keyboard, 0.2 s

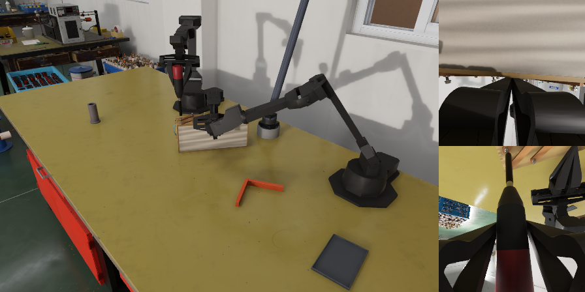R -148 385 1123, -1 66 -75, 100 -1 -3, 36. L -24 529 1114, -9 31 95, -100 1 -10, 0. Camera 664, 0 50 86, 100 -1 0

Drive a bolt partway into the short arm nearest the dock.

R> f2 x10
